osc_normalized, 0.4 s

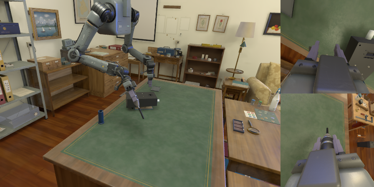R 391 -405 276, 64 -30 -71, 15 -86 49, 37. L 264 223 155, 1 9 -100, 47 -88 -7, 52. Base. Camera 789 -1315 750, -34 85 -40, 92 39 5

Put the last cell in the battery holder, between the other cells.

[0.000, 0.000, 0.000, 0.000, 0.000, 0.000, 0.42, -0.207, 0.538, -0.070, 0.008, -0.007, -0.043, -0.11, 0.000, 0.000, 0.000]
